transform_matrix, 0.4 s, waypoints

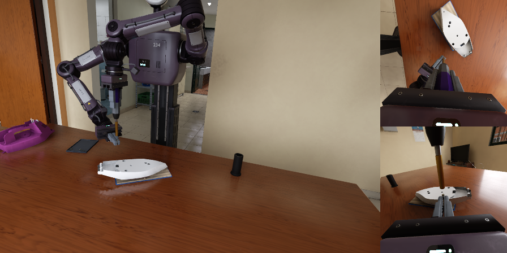R 436 -15 99, 58 79 -19, 81 -59 -1, 2. L 441 -10 271, 0 0 -100, 100 -2 0, 29. Base. Camera 1191 495 493, -92 -22 -32, -26 96 8
right matrix: 0.113 0.807 0.579 0.436 0.147 -0.590 0.794 -0.015 0.983 -0.005 -0.185 0.099; gripper: 0.002
left matrix: 0.015 1.000 0.001 0.441 1.000 -0.015 -0.003 -0.010 -0.003 0.001 -1.000 0.271; gripper: 0.029
base: 0.000 0.000 0.000

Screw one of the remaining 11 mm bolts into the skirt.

right matrix: 0.113 0.807 0.579 0.436 0.147 -0.590 0.794 -0.015 0.983 -0.004 -0.185 0.099; gripper: 0.005
left matrix: 0.015 1.000 0.000 0.444 1.000 -0.015 -0.003 -0.008 -0.003 0.000 -1.000 0.254; gripper: 0.000
